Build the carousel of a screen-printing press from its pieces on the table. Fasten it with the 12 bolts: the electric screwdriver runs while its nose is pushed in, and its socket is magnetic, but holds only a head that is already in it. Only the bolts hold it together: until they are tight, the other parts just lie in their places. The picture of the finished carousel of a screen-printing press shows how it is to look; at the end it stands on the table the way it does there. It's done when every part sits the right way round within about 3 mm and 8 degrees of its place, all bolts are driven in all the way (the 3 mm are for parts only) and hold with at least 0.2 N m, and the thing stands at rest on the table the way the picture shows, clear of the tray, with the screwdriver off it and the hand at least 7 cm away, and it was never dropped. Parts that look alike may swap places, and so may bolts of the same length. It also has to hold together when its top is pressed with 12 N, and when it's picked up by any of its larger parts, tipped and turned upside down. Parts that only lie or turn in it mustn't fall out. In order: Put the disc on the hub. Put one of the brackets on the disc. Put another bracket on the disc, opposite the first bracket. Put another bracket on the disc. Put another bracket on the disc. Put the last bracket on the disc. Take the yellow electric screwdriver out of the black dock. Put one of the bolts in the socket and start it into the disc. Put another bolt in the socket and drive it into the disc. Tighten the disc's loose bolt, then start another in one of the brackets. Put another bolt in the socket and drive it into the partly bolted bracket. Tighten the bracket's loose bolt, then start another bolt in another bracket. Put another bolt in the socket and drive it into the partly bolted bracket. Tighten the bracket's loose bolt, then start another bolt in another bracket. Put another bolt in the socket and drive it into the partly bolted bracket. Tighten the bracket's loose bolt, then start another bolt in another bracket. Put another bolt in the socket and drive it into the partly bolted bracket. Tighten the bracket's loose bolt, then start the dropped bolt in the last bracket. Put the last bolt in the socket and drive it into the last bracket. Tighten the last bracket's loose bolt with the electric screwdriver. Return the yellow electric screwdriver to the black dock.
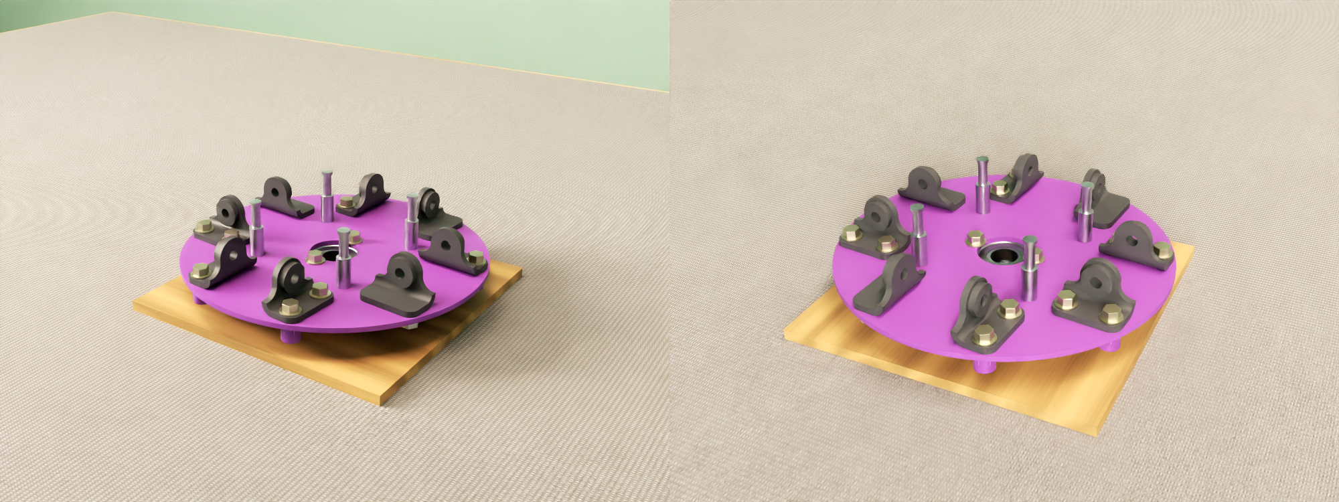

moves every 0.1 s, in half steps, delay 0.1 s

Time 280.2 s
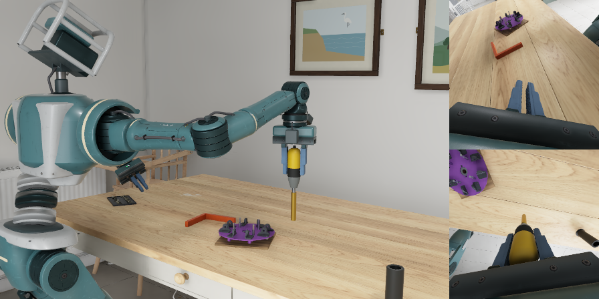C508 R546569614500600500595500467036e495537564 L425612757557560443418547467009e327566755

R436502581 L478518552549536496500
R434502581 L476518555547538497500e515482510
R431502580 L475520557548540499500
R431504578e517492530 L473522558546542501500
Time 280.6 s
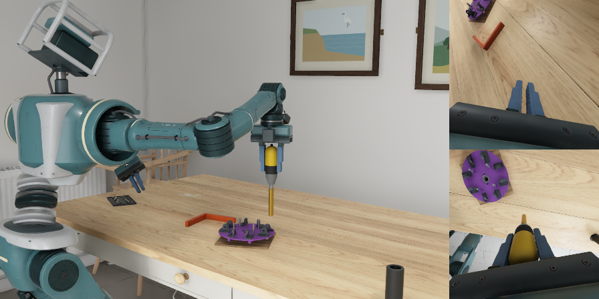C508 R530570633499600500595501467036e498538569 L419617770543579456417553514009e330563757

R431502578 L472522556543544504500
R433502578 L472522556541546505500
R434502581 L474520555539548505500
R434500583e523490564 L474518555538548508500
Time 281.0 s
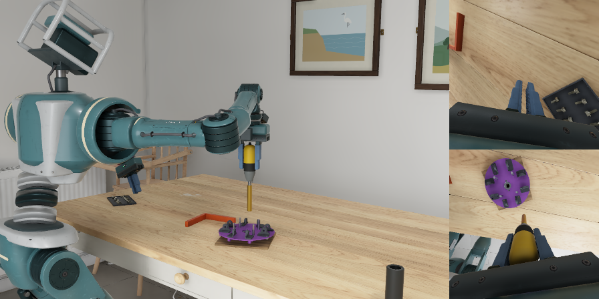C508 R518571647499600500594501467036e502537578 L414621780530590468425543551009e335560758

R434500583 L476516555534550511500
R434500581 L476516553533550513500
R434502581 L474514553531552514500
R433502578 L474514553527550515500
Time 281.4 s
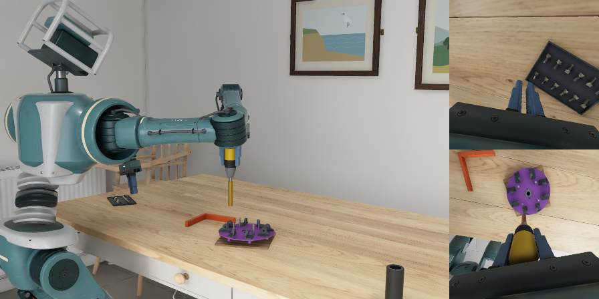C508 R502572667499600500595501467036e507535595 L407625793511598486452518586009e340559759

R434502575e506488579 L476512548523544514500
R435502577 L482510540518536513500
R436504583 L488508531513524509500
R434506588 L492506517508514506500
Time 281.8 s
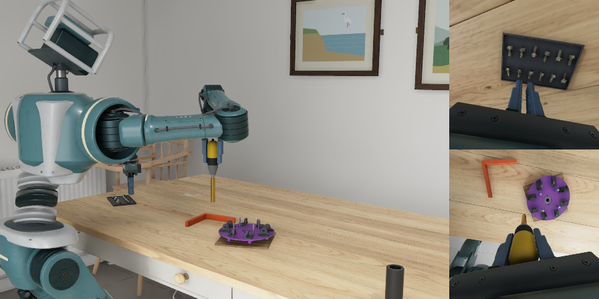C508 R488573684499600500594501467036e507533613 L403628802500600498476502597009e344558759

R431504586 L496504507
R428502583 L500500500502502499500
R431502580
R433502578 L500500500
